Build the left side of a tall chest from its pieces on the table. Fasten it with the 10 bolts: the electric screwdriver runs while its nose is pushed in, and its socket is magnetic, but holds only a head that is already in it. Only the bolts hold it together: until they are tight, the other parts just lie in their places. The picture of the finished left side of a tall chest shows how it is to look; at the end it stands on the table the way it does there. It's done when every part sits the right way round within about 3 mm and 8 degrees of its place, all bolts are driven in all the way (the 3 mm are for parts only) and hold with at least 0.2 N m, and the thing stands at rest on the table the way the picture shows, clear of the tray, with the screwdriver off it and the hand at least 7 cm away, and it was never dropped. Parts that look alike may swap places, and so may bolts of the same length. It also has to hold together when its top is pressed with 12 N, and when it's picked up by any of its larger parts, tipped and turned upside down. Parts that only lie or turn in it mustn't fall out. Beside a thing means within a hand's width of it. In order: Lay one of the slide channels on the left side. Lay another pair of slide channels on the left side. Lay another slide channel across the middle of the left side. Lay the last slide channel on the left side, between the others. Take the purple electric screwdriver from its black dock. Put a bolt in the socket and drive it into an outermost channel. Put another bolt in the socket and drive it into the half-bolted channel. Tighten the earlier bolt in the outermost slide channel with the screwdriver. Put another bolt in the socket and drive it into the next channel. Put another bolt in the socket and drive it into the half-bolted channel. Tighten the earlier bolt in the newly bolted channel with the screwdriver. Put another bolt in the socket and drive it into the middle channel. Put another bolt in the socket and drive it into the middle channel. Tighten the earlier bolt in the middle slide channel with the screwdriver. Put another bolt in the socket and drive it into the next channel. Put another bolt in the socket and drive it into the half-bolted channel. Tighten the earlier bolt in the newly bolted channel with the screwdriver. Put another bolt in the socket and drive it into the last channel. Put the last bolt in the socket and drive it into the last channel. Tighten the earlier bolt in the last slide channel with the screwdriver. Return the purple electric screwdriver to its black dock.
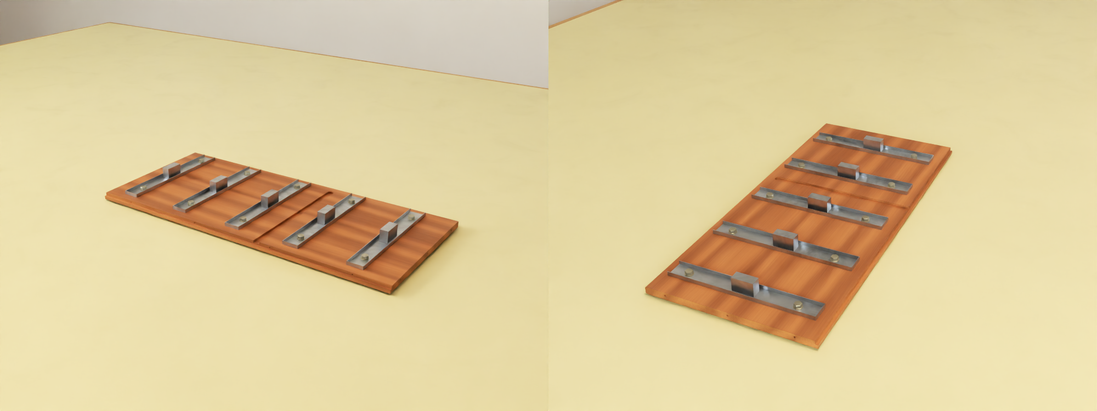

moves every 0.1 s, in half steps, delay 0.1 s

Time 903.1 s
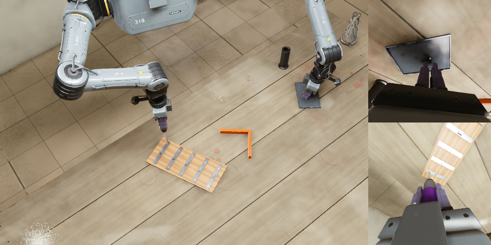C555 R453850497501600500514500401034e395747467 L606887558482598508462500407010e594762594

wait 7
R500502500 L500502500500504500500
R500506500 L501506502500510500500
R500506500 L501508504500516500500
L501508504500516500500
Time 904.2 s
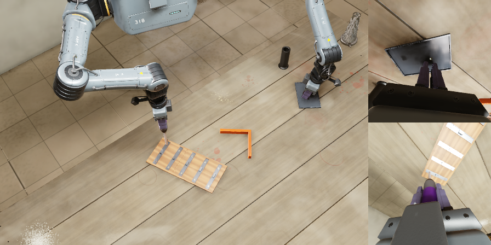C555 R453851497501600500514500401034e395748467 L606889559482598509454500411010e594763593

R500500500 L500510500500510500500
L500510500
hold
R499500502
